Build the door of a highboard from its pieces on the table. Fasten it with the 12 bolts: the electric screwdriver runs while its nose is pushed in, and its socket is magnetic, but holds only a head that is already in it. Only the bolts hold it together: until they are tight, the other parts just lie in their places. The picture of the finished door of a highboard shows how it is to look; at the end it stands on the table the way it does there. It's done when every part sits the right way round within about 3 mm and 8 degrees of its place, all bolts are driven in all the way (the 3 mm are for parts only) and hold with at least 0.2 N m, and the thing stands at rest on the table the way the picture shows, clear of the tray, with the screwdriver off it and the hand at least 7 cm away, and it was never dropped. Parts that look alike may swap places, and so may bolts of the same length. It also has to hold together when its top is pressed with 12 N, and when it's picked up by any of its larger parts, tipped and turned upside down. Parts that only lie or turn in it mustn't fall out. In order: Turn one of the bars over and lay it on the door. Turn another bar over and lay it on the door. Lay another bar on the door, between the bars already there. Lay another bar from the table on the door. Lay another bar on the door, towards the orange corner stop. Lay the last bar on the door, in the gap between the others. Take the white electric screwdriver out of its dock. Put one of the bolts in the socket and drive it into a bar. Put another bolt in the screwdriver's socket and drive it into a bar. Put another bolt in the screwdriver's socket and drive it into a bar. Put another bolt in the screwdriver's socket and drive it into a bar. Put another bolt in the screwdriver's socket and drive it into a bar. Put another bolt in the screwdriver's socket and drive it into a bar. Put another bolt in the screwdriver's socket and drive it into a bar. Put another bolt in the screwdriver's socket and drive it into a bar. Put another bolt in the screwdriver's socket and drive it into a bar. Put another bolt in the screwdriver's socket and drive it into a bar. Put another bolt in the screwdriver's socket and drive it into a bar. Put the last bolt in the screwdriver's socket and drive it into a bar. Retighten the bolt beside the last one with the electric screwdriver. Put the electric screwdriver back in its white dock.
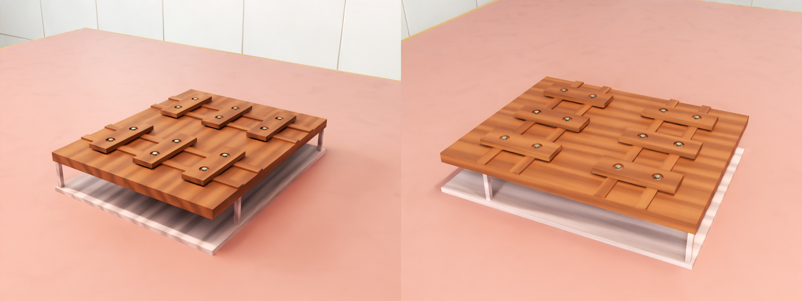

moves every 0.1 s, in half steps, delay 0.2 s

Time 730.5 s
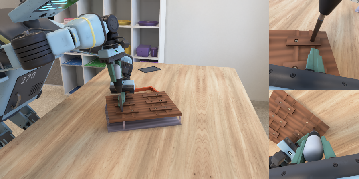C522 R480579472515598492451501413036e426536415 L482614480495556417400503508000e464581600

hold
hold
hold
hold
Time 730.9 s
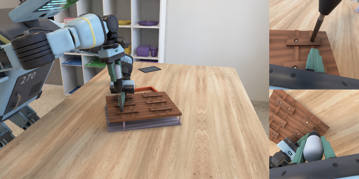C522 R480579472515599492451501413036e426536415 L482614480495556417400503508000e464581600

hold
hold
hold
hold
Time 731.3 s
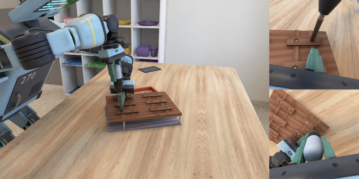C522 R480579472515599492451501413036e426536415 L482614480495556417400503508000e464581600

hold
hold
hold
hold
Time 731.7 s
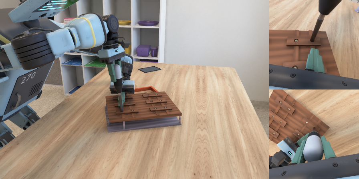C522 R480579472515599492451501413036e426536415 L482614480495556417400503508000e464581600

hold
hold
hold
R504502498502500502500
